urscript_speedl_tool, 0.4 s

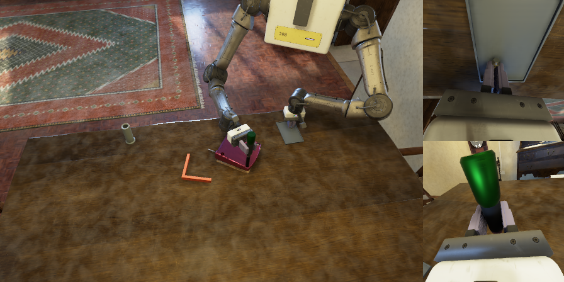R 145 920 717, 48 0 -88, -88 0 -48, 29. L 392 1080 995, -1 100 0, -100 -1 -2, 5. Base. Camera 1095, -1 77 63, 100 1 0

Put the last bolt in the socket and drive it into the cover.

speedl(in_tool([-0.003, 0.001, 0.000, 0.00, 0.00, 0.00]), a=5) # right
rq_move(207) # right
speedl(in_tool([0.000, 0.000, 0.000, 0.00, 0.00, 0.00]), a=5) # left
rq_move(255) # left
set_base([0.000, 0.000, 0.000])
